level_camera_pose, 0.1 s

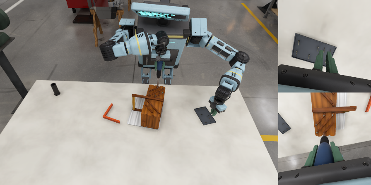R 128 733 934, 0 100 0, -100 0 5, 34. L 507 1003 780, 0 100 0, 36 0 -93, 10. Base. Camera 1823, 0 71 70, 100 0 0
R532683483500600500400500505034 L627751445500600500536500407010 B500500500

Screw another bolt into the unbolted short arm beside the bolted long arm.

R532683484500600500400500505001
